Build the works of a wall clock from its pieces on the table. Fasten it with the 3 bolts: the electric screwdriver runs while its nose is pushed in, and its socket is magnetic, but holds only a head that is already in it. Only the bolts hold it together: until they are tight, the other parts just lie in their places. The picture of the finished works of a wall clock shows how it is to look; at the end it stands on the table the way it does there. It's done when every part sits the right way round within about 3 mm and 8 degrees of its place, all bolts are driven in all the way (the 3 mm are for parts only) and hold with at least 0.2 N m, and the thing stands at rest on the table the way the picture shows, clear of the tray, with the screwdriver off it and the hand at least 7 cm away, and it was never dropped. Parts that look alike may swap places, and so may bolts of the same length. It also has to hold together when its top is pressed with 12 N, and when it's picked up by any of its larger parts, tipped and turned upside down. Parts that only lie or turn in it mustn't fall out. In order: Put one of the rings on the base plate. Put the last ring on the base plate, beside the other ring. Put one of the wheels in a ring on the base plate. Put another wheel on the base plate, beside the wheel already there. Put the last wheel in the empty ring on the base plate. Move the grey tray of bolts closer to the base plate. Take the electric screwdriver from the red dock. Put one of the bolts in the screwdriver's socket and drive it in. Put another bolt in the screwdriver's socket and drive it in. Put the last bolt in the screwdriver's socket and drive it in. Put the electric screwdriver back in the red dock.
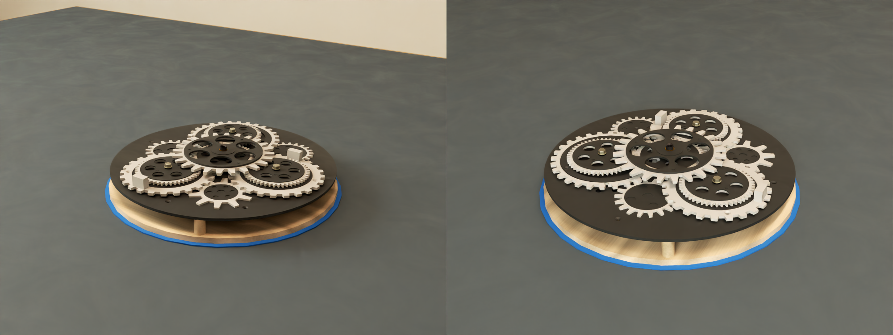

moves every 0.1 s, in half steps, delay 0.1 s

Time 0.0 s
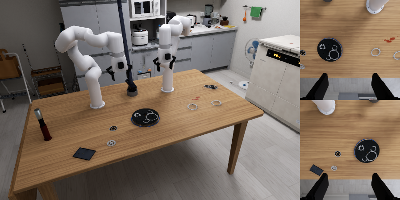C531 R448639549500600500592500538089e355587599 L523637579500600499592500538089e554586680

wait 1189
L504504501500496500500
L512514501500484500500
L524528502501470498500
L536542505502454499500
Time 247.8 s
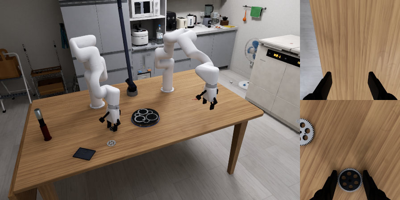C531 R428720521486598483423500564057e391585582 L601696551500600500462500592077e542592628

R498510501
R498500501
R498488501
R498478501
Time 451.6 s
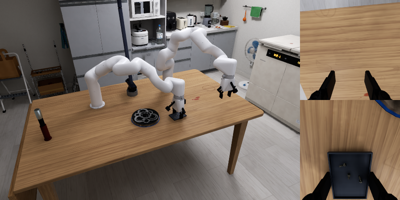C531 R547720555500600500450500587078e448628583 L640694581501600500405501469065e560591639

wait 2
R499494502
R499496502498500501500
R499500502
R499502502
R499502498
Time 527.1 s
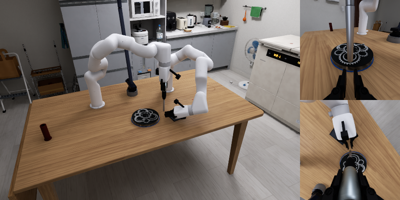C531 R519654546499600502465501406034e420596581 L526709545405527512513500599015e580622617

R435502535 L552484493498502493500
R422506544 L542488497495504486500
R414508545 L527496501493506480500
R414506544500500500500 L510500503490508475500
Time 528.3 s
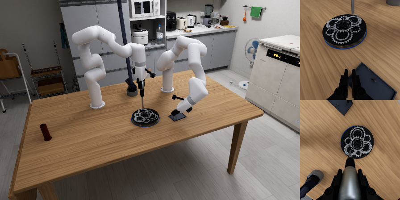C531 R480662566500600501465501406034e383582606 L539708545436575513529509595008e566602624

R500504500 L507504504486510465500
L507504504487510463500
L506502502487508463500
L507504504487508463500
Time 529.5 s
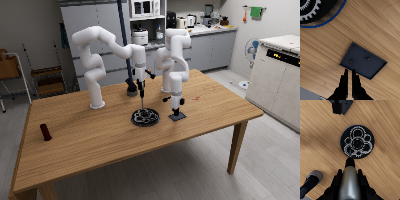C531 R480663566500600501465501406034e383582605 L544711547505600493552503585008e543588636

L501518502493506480500
L503524503495504488500
L502524501497500495500
L500516500
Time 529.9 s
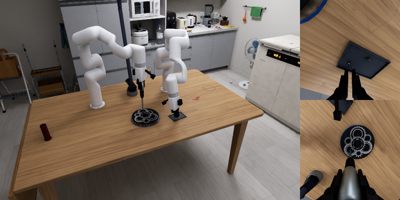C531 R480663566500600501465501406034e383582606 L544715548517598488555501583008e541589635

hold
hold
hold
hold
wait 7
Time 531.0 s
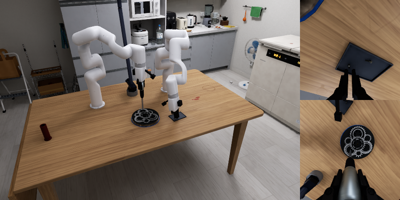C531 R480663566500600501465501406034e383582605 L544716548517598488555501584008e541589633

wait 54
R500500500
R500504500
R500506500
R500508500
hold
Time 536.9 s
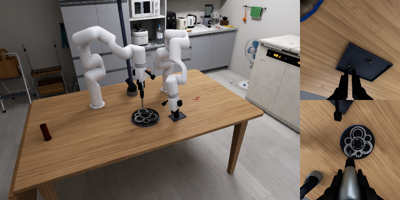C531 R480664566500600501465501406034e383582605 L544716548517598488555501584008e541589633

R500502500
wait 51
R500500500
R500502500
R500504500
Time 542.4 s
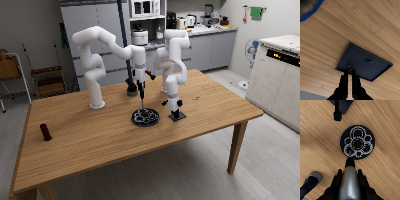C531 R480665566500600501465501406034e384582605 L544716548517598488555501584008e541589633

R500504500
R500504500
R500504500
R500504500
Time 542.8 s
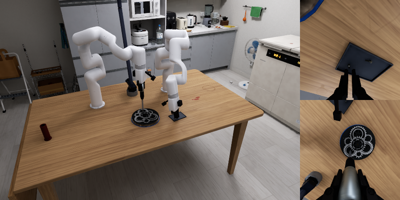C531 R480666566500600501465501406034e384582605 L544716548517598488555501584008e541589633

R500502500
R500504500
R500504500
R500504500
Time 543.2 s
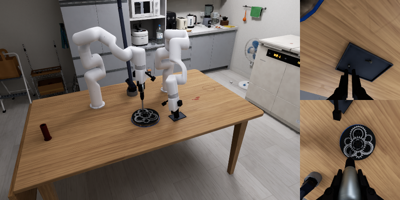C531 R480667566500600501465501406034e384582605 L544716548517598488555501584008e541589633

R500504500
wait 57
R500500500
R498496499
R498494499
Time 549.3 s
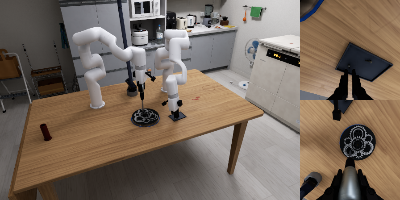C531 R480667566500600501465501406034e384582605 L544716548517598488555501584008e541589633

R500494500
hold
hold
hold
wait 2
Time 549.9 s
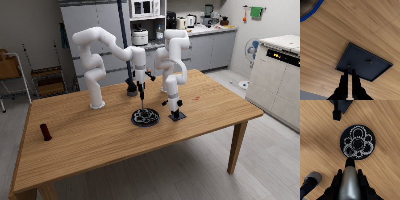C531 R480667566500600501465501406034e384582605 L544716548517598488555501584008e541589633

hold
hold
hold
hold
hold
hold
hold
hold
hold
hold
hold
hold
hold
hold
hold
hold
hold
hold
hold
hold
hold
hold
hold
hold
hold
hold
hold
hold
hold
hold
hold
hold
hold
hold
hold
hold
hold
hold
hold
hold
hold
hold
hold
R500500500
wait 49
R500500500
R500504500
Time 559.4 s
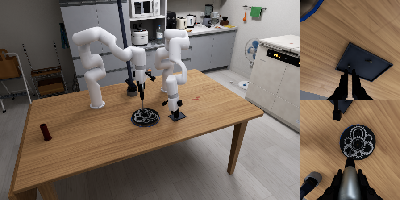C531 R480667566500600501465501406034e384582605 L544716548517598488555501584008e541589633

hold
R500504500
R500506500
hold
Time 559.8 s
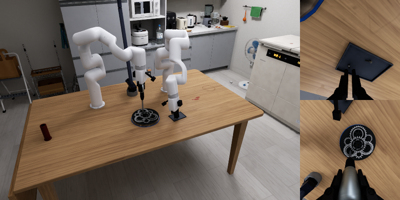C531 R480667566500600501465501406034e384582605 L544716548517598488555501584008e541589633

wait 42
R498508501
R498510501
R498512499
R500512500
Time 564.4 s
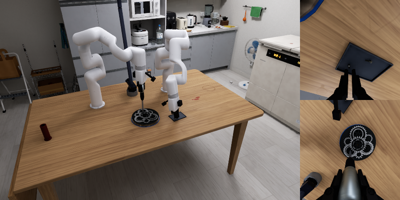C531 R480668566500600501465501406034e384582605 L544716548517598488555501584008e541589633

R498512499
R498512501
R498514501
hold
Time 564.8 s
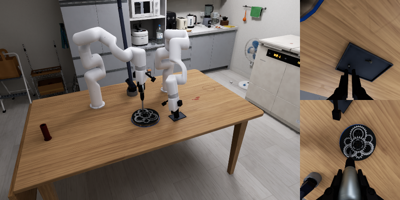C531 R481668566500600501465501406034e384582604 L544716548517598488555501584008e541589633

hold
R498514501
hold
hold
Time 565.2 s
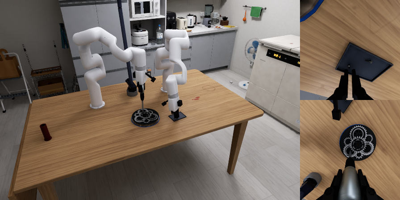C531 R481668566500600501465501406034e385582604 L544716548517598488555501584008e541589633

R498514499
hold
R498516501
R498514501
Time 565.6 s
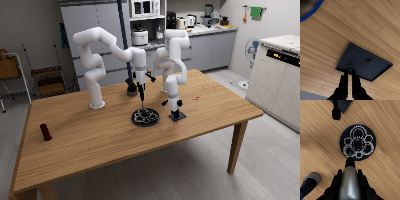C531 R481668566500600501465501406034e385582604 L544716548517598488555501584008e541589633

hold
R498514501
hold
R498516501
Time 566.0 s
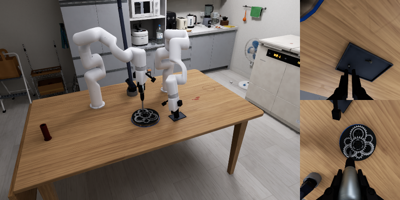C531 R481669566500600501465501406034e385582604 L544716548517598488555501584008e541589633

hold
hold
hold
hold
